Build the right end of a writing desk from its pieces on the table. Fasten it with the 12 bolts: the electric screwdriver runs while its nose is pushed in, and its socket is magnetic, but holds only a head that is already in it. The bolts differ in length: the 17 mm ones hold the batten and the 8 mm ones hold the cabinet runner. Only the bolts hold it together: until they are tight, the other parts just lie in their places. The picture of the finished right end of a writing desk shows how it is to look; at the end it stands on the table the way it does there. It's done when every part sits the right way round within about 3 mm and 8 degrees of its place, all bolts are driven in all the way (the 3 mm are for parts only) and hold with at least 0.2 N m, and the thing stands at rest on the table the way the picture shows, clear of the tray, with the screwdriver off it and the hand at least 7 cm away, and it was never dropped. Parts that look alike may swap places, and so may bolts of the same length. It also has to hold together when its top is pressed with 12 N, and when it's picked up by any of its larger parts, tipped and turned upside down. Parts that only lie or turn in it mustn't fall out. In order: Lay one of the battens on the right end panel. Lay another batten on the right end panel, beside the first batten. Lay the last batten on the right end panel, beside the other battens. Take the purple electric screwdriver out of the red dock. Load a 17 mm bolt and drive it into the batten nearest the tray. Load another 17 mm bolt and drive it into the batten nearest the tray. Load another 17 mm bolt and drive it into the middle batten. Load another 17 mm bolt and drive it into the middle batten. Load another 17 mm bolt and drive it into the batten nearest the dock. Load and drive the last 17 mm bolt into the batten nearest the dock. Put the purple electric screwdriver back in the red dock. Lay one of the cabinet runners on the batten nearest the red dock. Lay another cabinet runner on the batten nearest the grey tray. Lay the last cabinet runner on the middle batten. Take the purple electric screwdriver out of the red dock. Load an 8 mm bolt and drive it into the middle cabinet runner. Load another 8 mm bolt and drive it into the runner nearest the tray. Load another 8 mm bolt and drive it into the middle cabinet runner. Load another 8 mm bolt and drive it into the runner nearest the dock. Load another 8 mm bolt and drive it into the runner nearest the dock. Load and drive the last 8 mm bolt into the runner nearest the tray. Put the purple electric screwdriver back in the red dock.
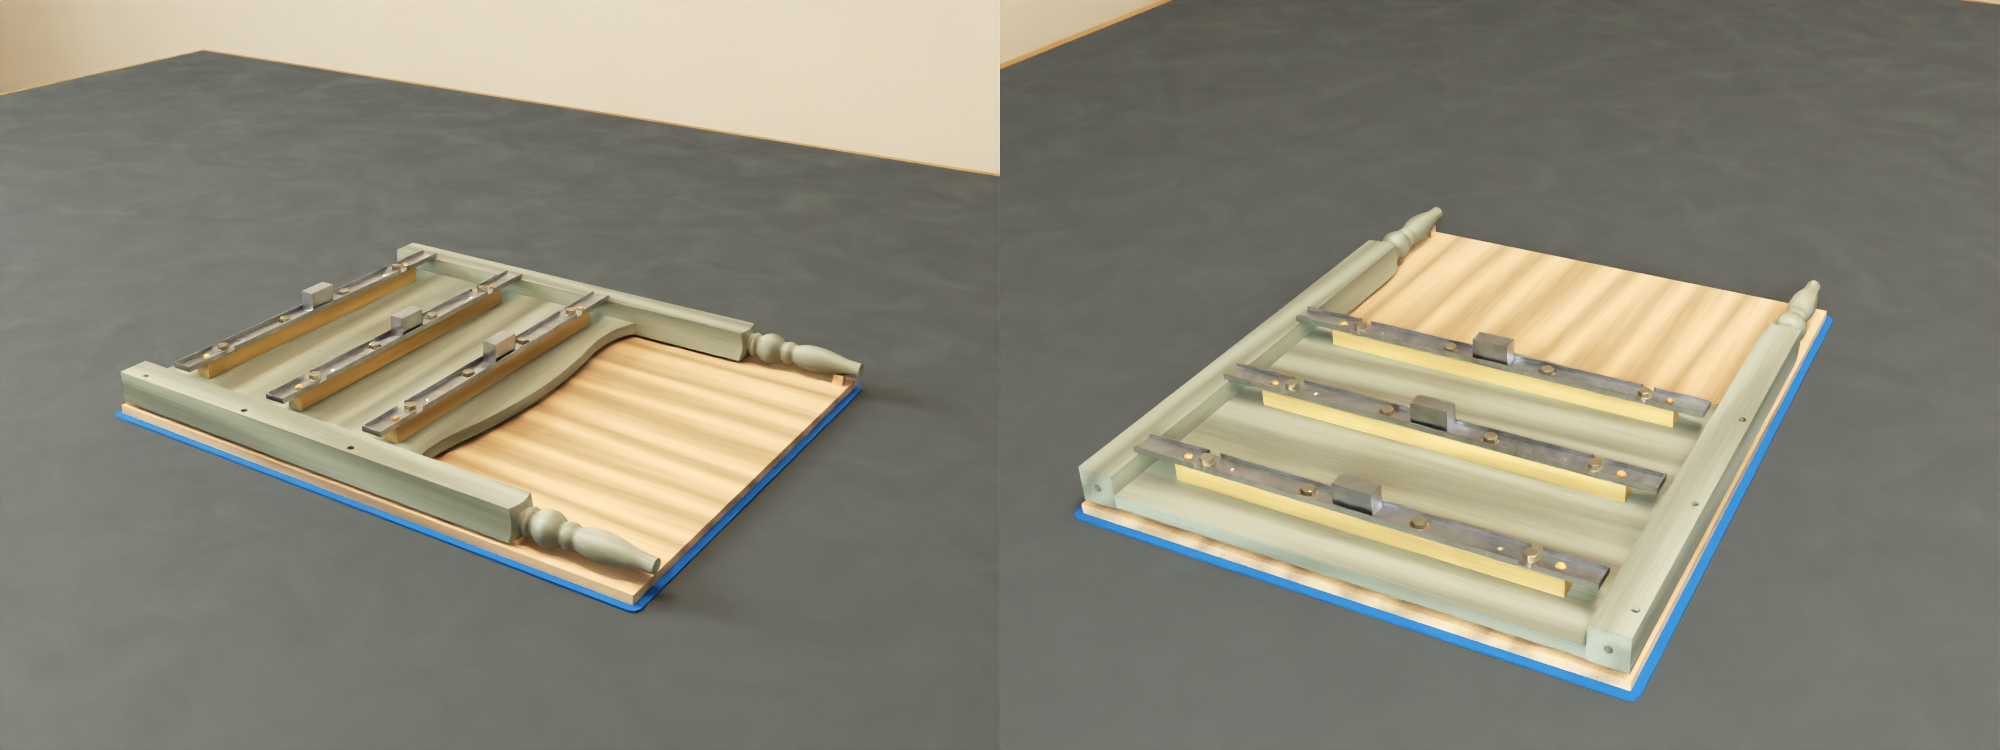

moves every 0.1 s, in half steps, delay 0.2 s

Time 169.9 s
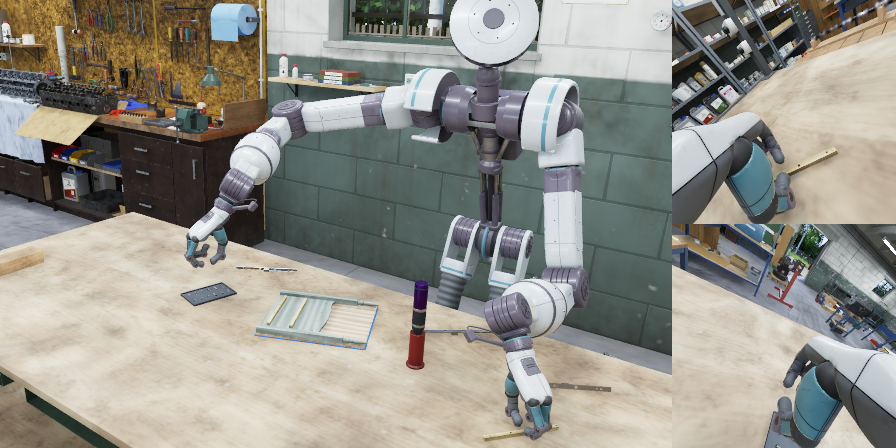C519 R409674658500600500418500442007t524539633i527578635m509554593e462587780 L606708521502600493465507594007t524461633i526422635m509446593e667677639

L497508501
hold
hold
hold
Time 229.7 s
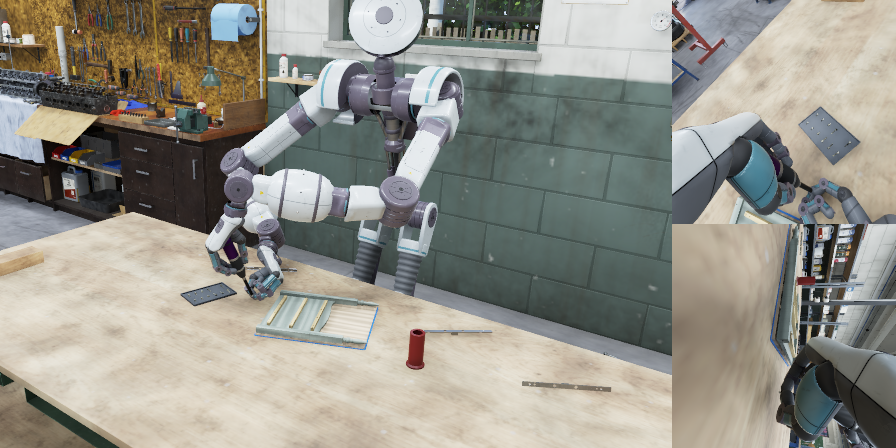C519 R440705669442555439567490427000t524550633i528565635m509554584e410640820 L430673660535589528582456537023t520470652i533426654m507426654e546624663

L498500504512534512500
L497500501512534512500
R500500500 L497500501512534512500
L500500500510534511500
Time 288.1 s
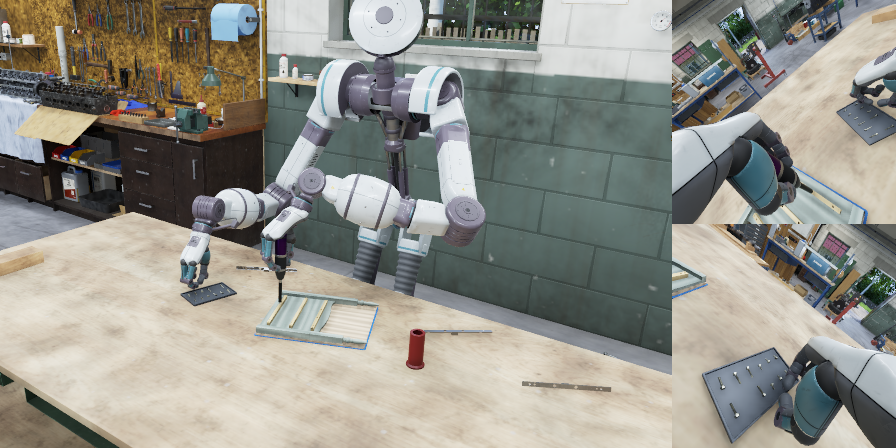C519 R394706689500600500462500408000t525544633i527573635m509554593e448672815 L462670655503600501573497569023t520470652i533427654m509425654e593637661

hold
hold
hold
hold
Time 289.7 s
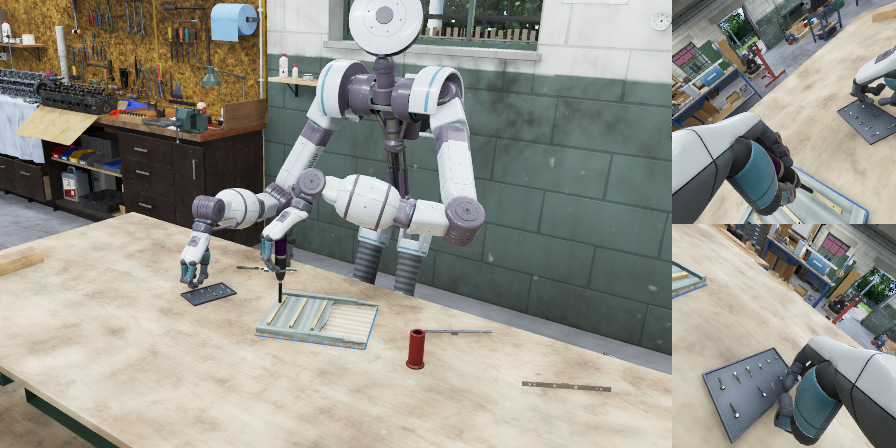C519 R394706689500600500462500408000t525544633i527573635m509554593e448672815 L462670655503600501573497569024t520470652i533427654m510425654e593637661

Lt505463488
hold
hold
L500510500
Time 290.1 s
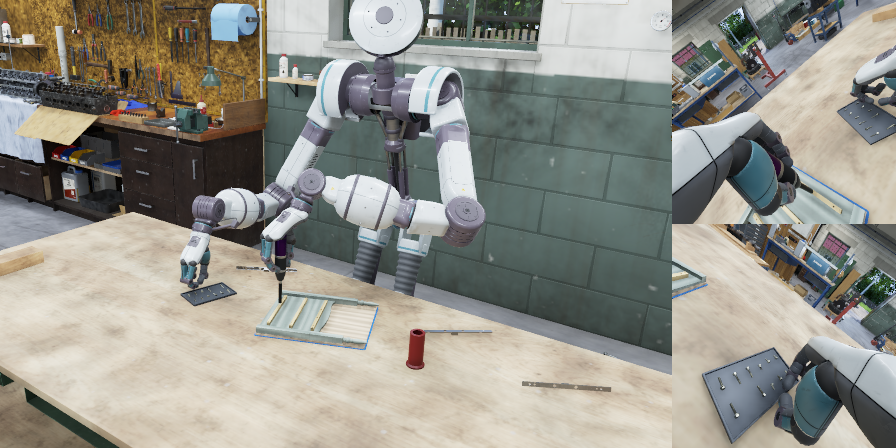C519 R394706689500600500462500408000t525544633i527573635m509554593e448672815 L462671655503600501573497569024t521470652i533427654m510425654e593637661

hold
L501508503
L501506503502500501500
L502508501
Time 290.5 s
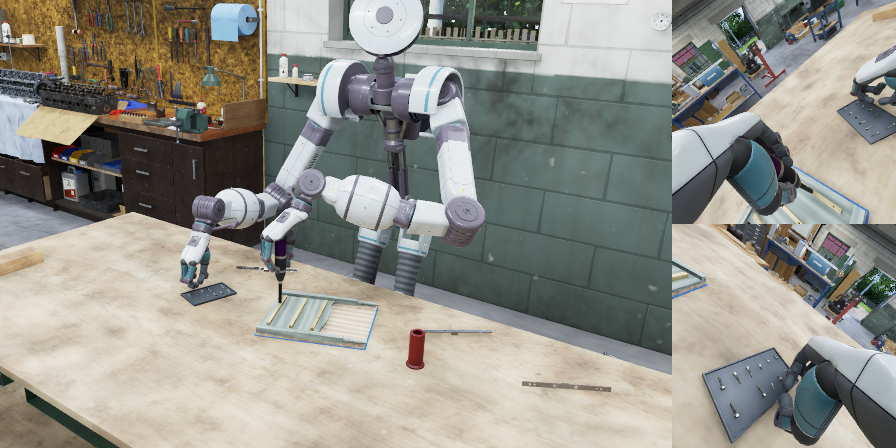C519 R394706689500600500462500408000t525544633i527573635m509554593e448672815 L462671655503600501573497569024t521470652i533427654m510425654e593637661

hold
hold
L499508502
hold
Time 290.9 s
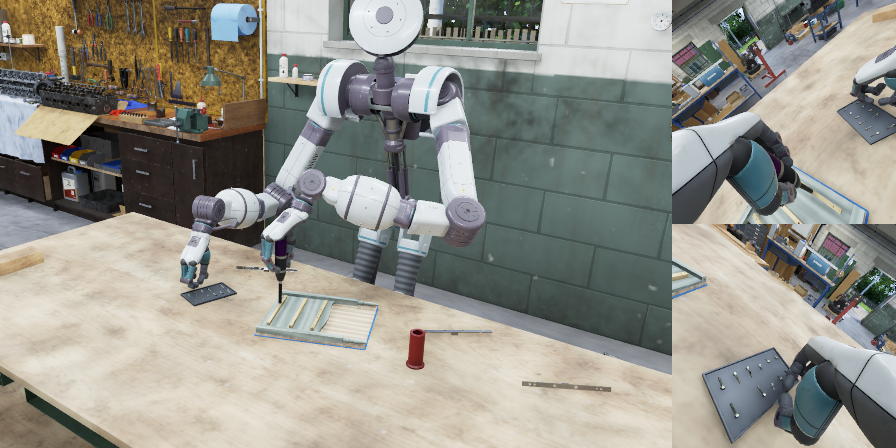C519 R394706689500600500462500408000t525544633i527573635m509554593e448672815 L462671655503600501573497569024t521470652i533427654m510425654e594637661

hold
L502510501
hold
L501508503
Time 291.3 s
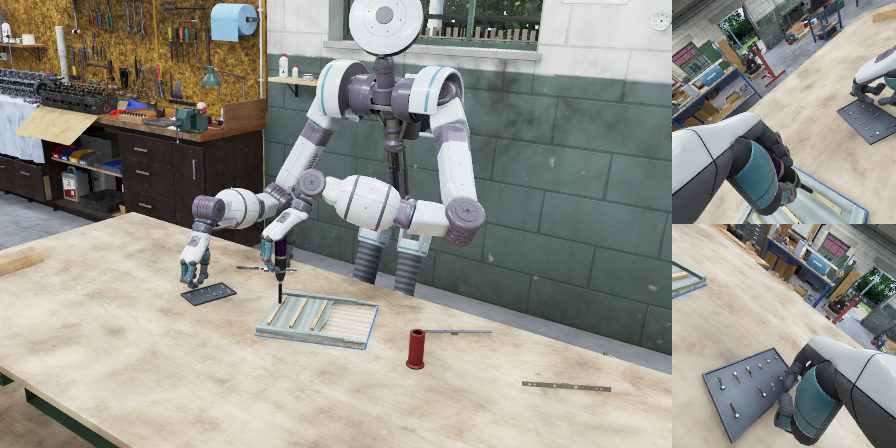C519 R394706689500600500462500408000t525544633i527573635m509554593e448672815 L462671655503600501573497569024t521470652i533427654m510425654e593637661

hold
hold
L500508500t505463487
hold
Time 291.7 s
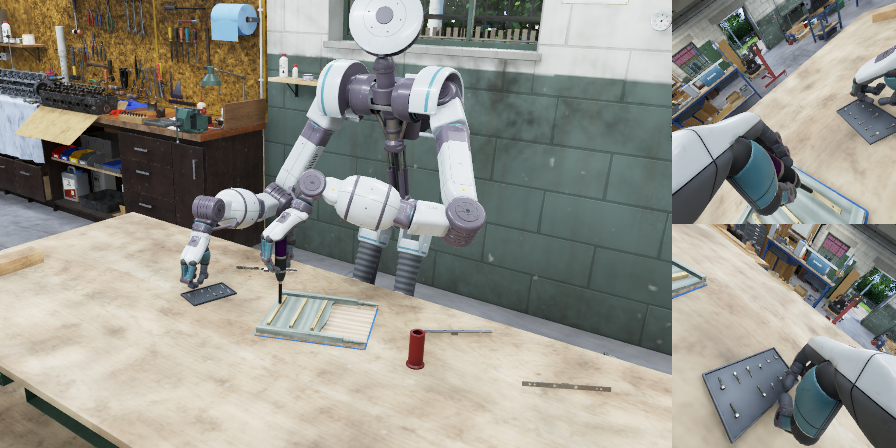C519 R394706689500600500462500408000t525544633i527573635m509554593e448672815 L462671655503600501573497569024t521470652i533427654m510425654e593637661

hold
L501508503
hold
hold
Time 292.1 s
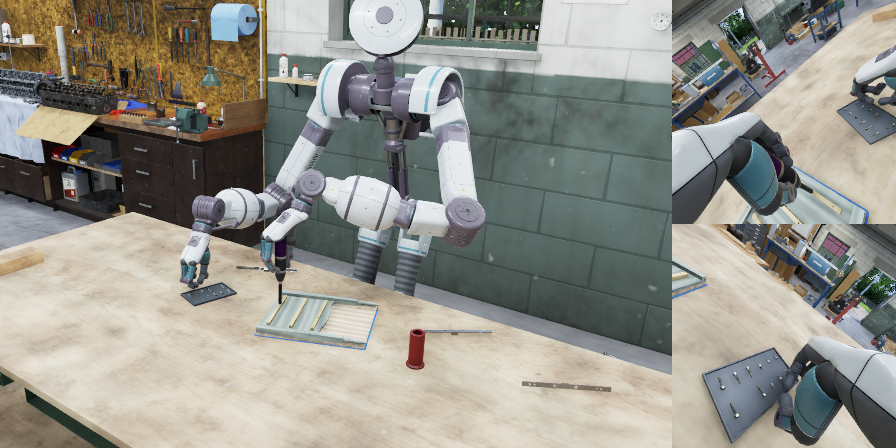C519 R394706689500600500462500408000t525544633i527573635m509554593e448672815 L462671655503600501573497569024t522470652i533427654m510425654e593637661

L500508500
hold
Li498514495
L501508503
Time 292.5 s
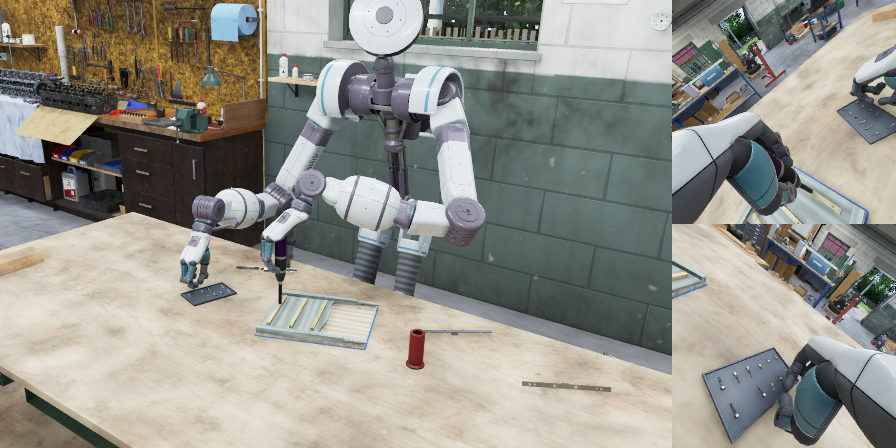C519 R394706689500600500462500408000t525544633i527573635m509554593e448672815 L462671655503600501573497569024t522470652i533427654m510425654e593638661

hold
hold
hold
hold
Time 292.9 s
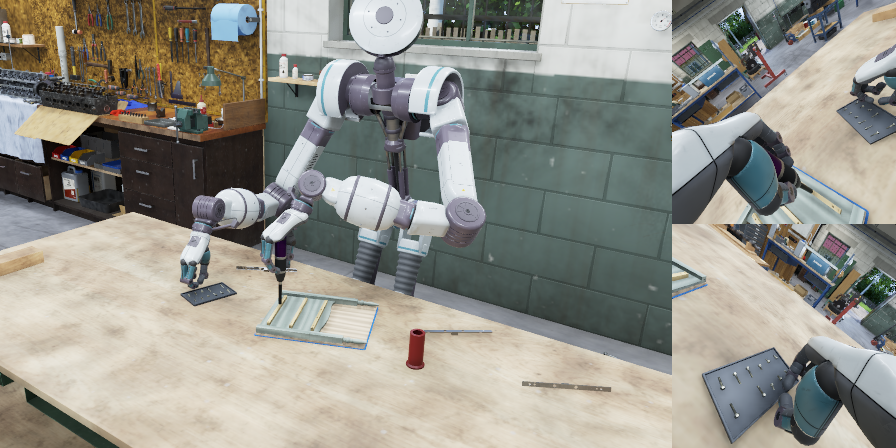C519 R394706689500600500462500408000t525544633i527573635m509554593e448672815 L462671655503600501573497569023t522470652i534427654m510425654e594638661

L500510500
hold
L501508503
hold
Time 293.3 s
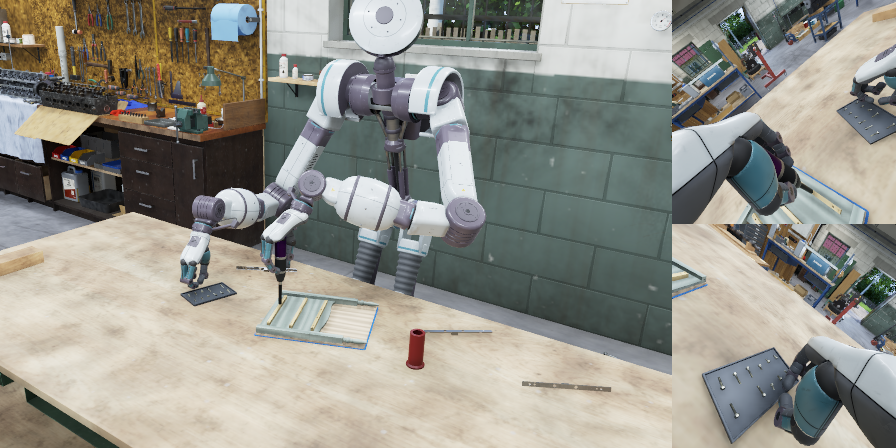C519 R394706689500600500462500408000t525544633i527573635m509554593e448672815 L462672655503600501573497569023t522470652i535427654m510425654e594638661

hold
hold
hold
L500508500
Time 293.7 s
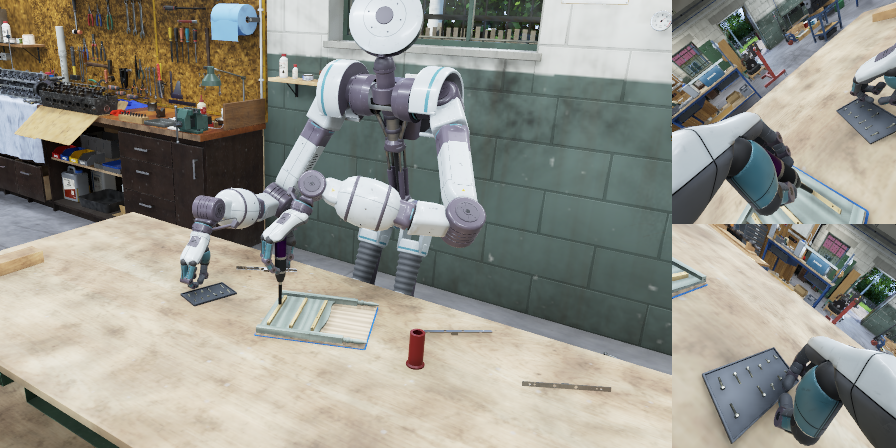C519 R394706689500600500462500408000t525544633i527573635m509554593e448672815 L462672655503600501573497569024t522470652i535427654m510425654e594638661

hold
hold
hold
hold
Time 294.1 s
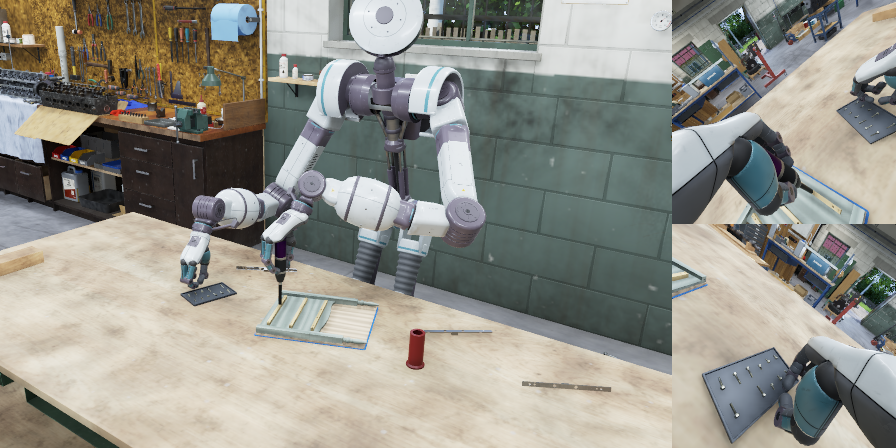C519 R394706689500600500462500408000t525544633i527573635m509554593e448672815 L462672655503600501573497569023t522470652i535427654m510425654e594638661

hold
hold
L501508503
hold
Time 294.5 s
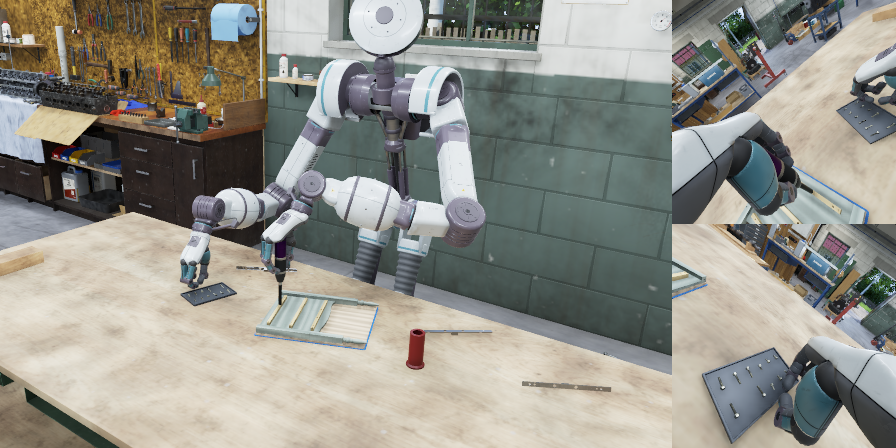C519 R394706689500600500462500408000t525544633i527573635m509554593e448672815 L462672655503600501573497569023t522470652i535427654m510425654e594638661

Li496516494
Lt499464487
hold
hold
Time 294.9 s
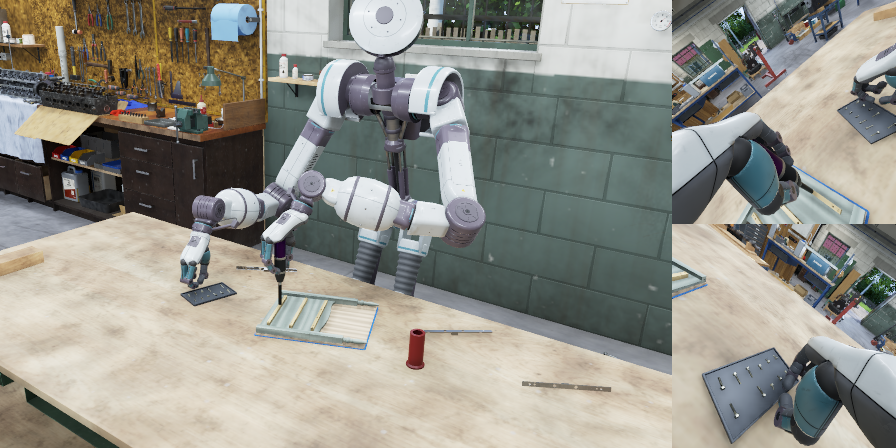C519 R394706689500600500462500408000t525544633i527573635m509554593e448672815 L462672655503600501572497569024t525470652i534426654m510426654e593638662

L499510502
Lt500464487
L501508503
hold
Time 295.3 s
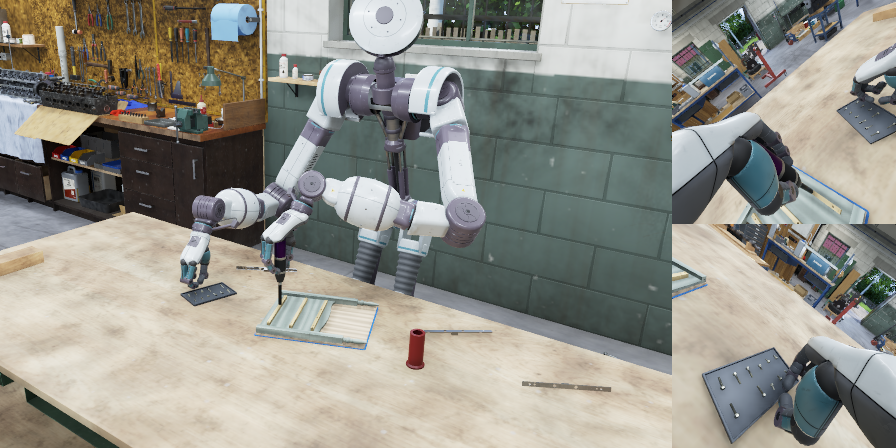C519 R394706689500600500462500408000t525544633i527573635m509554593e448672815 L462672655503600501573497569024t524470652i534426654m510426654e593638662

Lt500464488
Li498515495
Le493548539
L502506501
